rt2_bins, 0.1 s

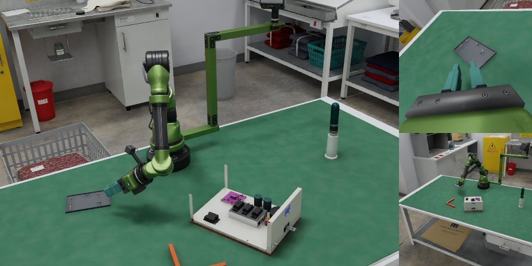R 188 -283 79, -57 -63 -53, -65 74 -17, 24. Camera 1417 -569 905, -79 40 -46, 47 88 -4

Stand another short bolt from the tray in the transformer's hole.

0 119 124 123 130 138 138 189
